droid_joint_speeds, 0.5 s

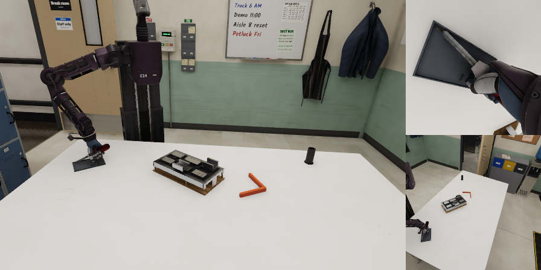R joints -20 76 -43 108 41 -21 -120, 248 -338 22, 76 2 -65, -62 36 -70, 0, tips 30 55 85, 16 29 61, 4 28 61, -7 23 58, -18 23 57. Torso joints 769. Base. Camera 1461 -366 671, -81 43 -41, 46 89 2

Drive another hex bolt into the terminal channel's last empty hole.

[-0.03, 0.02, 0.03, 0.04, -0.05, -0.02, 0.06, 1.00, 0.001, 0.002, -0.002, 0.002, 0.002, 0.002, 0.003, 0.000, 0.000, 0.000, 0.000, 0.000, 0.000, 0.000, -0.002, 0.000, 0.000, 0.000, 0.000]
